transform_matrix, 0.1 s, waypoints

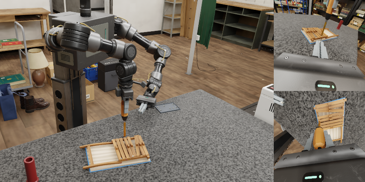R 494 -259 207, 0 0 -100, 73 -68 0, 31. L 489 -77 100, 17 -97 -16, -98 -17 0, 2. Base. Camera 1045 -1163 829, -43 79 -44, 87 50 5
right matrix: 0.678 0.735 0.002 0.494 0.735 -0.678 -0.002 -0.259 0.000 0.003 -1.000 0.207; gripper: 0.031
left matrix: 0.030 -0.985 0.172 0.489 -0.159 -0.174 -0.972 -0.077 0.987 0.002 -0.162 0.100; gripper: 0.002
base: 0.000 0.000 0.000

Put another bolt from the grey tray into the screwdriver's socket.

right matrix: 0.679 0.734 0.004 0.506 0.734 -0.679 -0.001 -0.263 0.002 0.003 -1.000 0.214; gripper: 0.000
left matrix: 0.033 -0.984 0.177 0.489 -0.165 -0.180 -0.970 -0.076 0.986 0.003 -0.168 0.099; gripper: 0.003
base: 0.000 0.000 0.001
